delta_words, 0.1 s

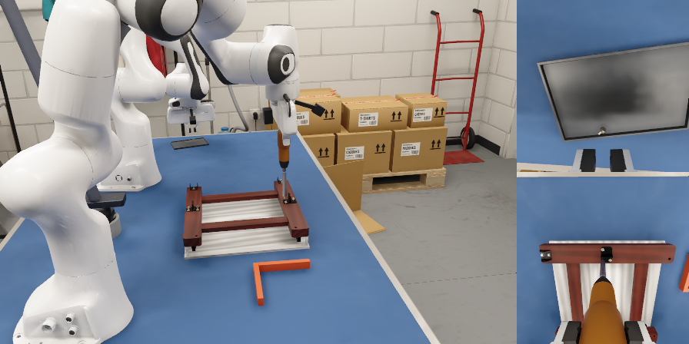R 57 374 1148, 3 100 1, 11 0 -99, 35. L -301 564 1875, 0 100 0, -98 0 -21, 12. Camera 618, -1 38 93, 100 3 0

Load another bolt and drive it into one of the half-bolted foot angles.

R down 3 close 35 L down 17 cw 2
